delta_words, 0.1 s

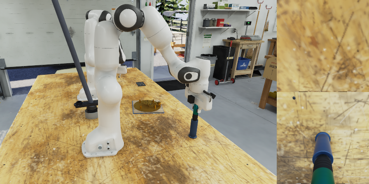R 322 475 954, 0 100 0, 31 0 -95, 30. L -215 570 1873, 0 100 -1, -99 1 11, 34. Camera 654, 0 37 93, 100 0 0

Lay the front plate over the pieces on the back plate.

R right 0 tipaway 0 close 29 L left 46 away 23 ccw 10
